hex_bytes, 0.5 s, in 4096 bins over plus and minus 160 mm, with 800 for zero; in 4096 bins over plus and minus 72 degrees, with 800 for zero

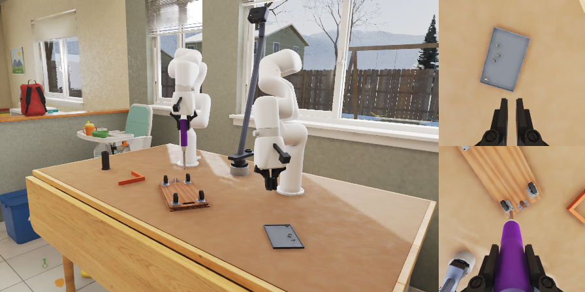R -159 211 1402, 0 100 -3, -97 0 23, 31. L 177 331 969, 8 97 -21, -94 0 -35, 10. Camera 500, 0 21 98, 100 -2 0

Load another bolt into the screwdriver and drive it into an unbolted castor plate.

7CF8079EC7F27F381FFFF9BC77D9C08AC75A453E36
